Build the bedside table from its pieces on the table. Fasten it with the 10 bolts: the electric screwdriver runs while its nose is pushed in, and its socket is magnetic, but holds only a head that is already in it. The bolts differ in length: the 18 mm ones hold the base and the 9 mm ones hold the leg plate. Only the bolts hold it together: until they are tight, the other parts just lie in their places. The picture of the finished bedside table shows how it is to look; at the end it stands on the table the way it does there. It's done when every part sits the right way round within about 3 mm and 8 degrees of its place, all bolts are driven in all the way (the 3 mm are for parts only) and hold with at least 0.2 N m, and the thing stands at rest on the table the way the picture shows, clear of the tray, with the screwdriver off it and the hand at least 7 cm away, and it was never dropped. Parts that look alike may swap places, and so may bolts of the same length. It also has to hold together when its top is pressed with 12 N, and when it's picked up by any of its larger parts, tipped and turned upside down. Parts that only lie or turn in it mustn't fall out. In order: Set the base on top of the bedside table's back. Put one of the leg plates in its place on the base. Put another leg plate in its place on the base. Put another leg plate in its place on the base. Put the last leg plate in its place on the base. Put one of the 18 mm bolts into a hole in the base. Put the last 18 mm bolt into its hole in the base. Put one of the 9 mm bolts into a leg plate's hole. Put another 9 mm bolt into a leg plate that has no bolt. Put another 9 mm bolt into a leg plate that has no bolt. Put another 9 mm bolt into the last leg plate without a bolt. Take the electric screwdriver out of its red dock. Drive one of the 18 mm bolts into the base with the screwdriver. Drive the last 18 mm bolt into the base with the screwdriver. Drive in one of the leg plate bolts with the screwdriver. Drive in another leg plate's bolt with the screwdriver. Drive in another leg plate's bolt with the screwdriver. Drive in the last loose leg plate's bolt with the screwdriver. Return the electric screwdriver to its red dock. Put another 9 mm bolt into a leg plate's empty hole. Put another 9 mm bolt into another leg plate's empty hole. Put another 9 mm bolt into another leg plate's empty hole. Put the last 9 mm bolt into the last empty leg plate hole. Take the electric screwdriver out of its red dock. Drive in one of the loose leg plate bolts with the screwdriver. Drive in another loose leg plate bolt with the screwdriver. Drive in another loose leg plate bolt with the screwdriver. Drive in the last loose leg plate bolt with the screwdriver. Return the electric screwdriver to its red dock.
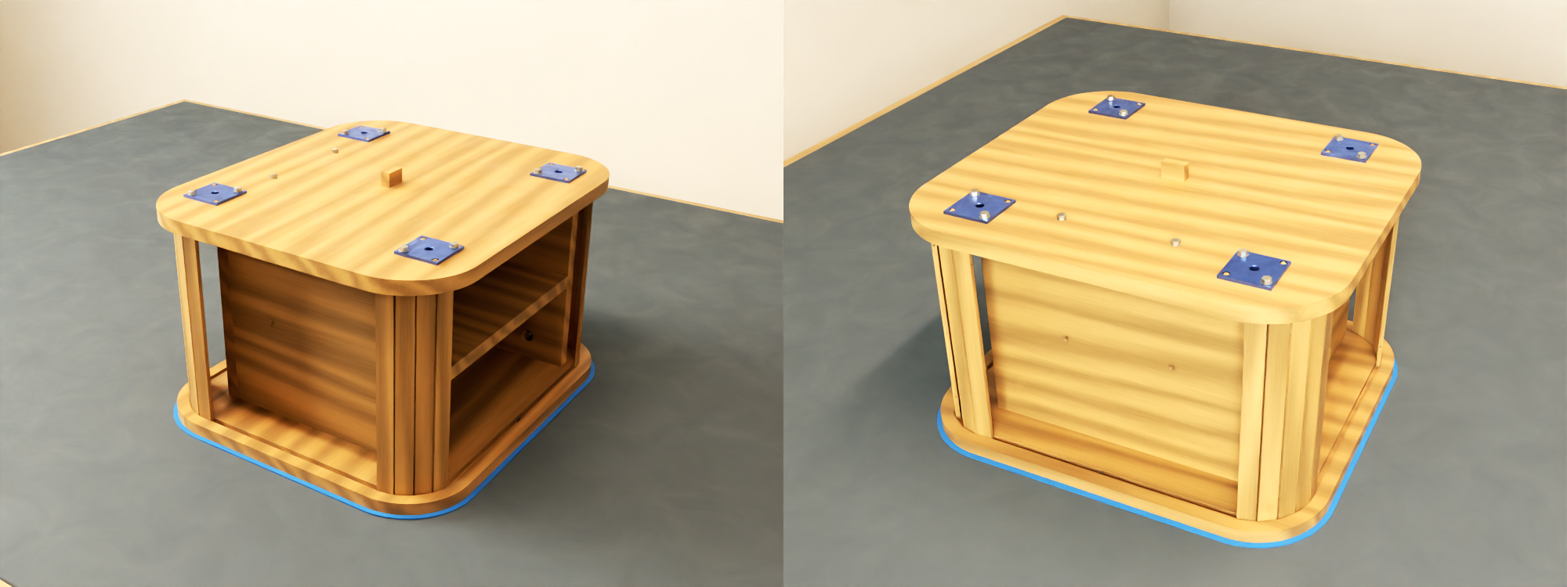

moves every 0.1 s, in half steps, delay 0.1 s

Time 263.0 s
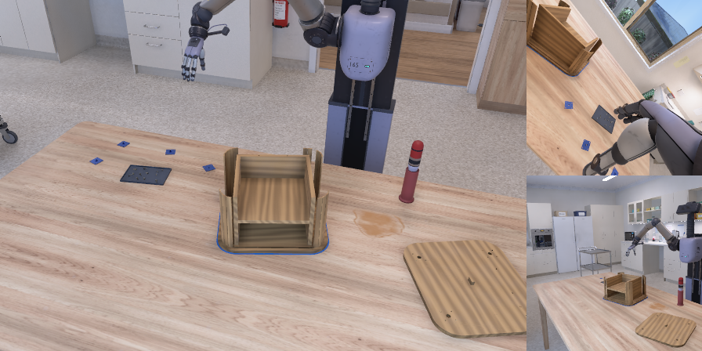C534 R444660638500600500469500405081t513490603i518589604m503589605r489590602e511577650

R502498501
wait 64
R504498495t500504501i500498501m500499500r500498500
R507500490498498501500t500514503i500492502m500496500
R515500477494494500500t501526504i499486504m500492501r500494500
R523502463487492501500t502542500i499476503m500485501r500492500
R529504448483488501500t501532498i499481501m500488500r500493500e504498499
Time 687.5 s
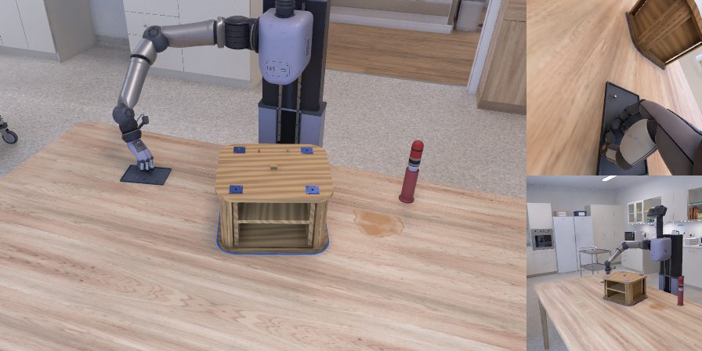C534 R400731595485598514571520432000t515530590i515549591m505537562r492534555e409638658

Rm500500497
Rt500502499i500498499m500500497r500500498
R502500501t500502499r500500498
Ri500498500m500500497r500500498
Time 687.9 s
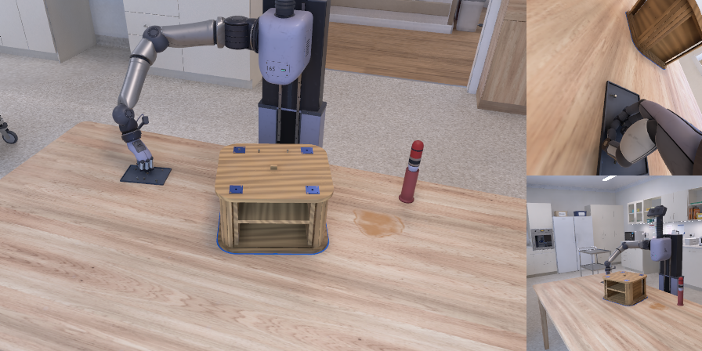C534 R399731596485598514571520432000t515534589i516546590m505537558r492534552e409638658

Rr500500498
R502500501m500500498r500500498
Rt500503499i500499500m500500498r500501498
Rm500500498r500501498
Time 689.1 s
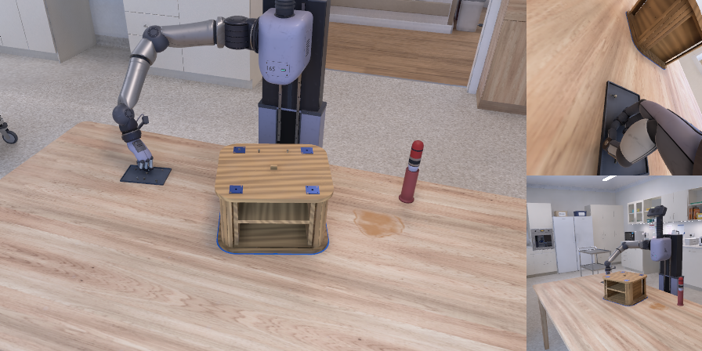C534 R399731596485598514571521432000t515535589i516544590m505538552r492536547e409637658

R502494499
R502492501t500503499
R502490501
R502500501
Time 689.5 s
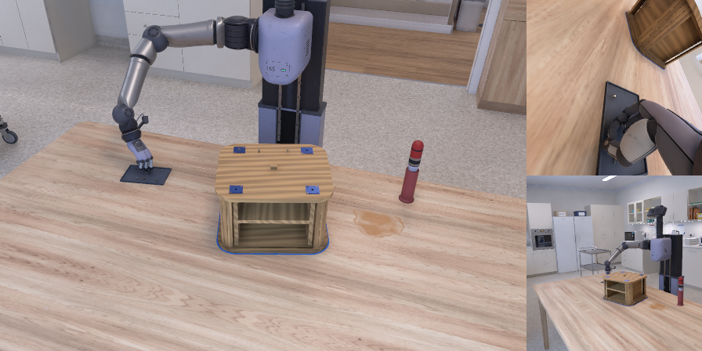C534 R399730596485598514571521432000t515535589i516544590m505538552r492536547e409637658

Rt501503499
Ri501497499
hold
hold
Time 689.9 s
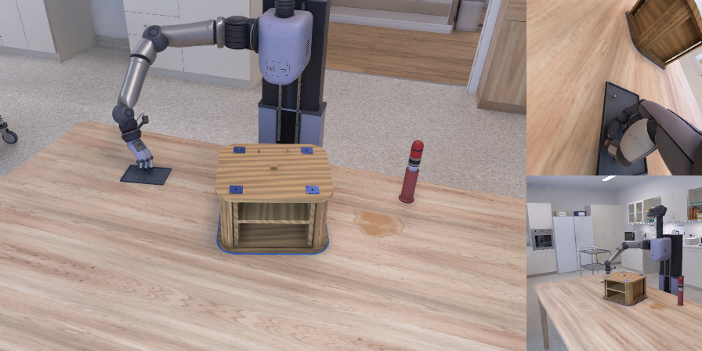C534 R399730596485598514571521432000t515535589i516544590m505538552r492536547e409637658

Rt500504499i500497499
R502500501
R502502501t500504498
hold
R500500500t501504498
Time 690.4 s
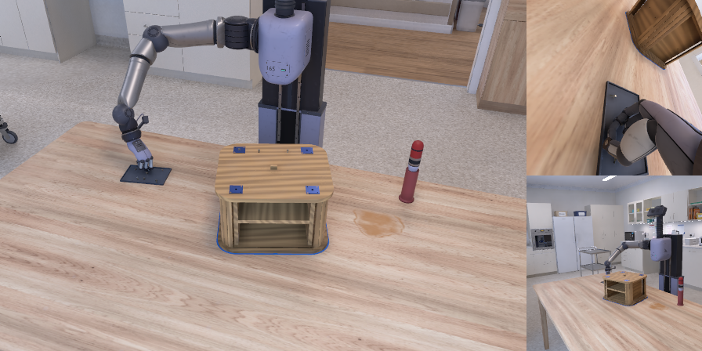C534 R399731596485598514571521432000t514535590i516544591m505538552r492536547e409637658

R500498500
R500494500
hold
R502494501
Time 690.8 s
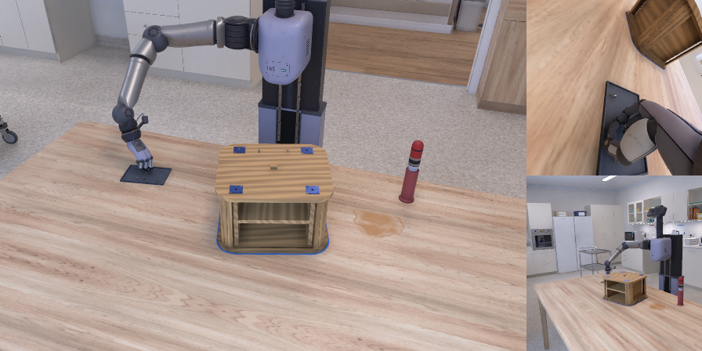C534 R399730596485598514571521432000t514535590i516544591m505538552r492536547e409637658

hold
hold
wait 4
R502494501t501503499i501498499m500500501r500500501
R502488499t500502499i500498499m500499502r500499502
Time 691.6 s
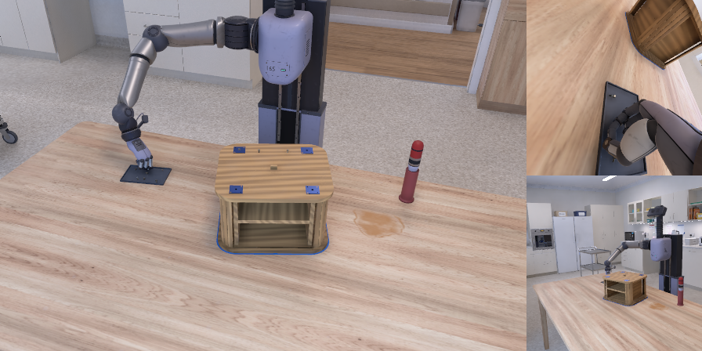C534 R399730596485598514571521432000t515535590i516544591m505538553r492536547e409637658

R504478499i500499499m500499503
R504470499i500499500m500499503r500499502
R502468501m500500503r500499502
R502474501t500501500r500499502
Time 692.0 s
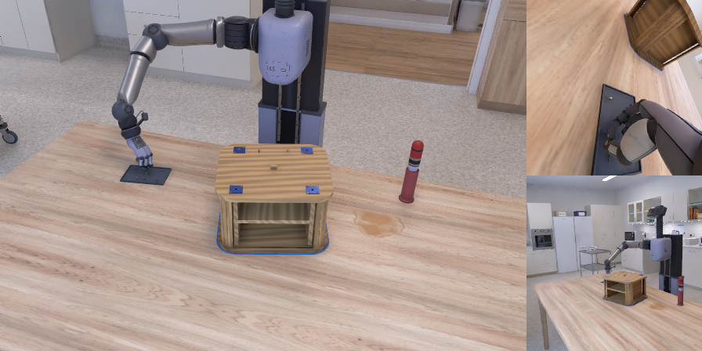C534 R399726596485598514571521432000t514535590i516545592m505537556r492535549e409636660

Rm500500502r500499502
hold
Rt501501499r500500501
Rm500500501r500500501
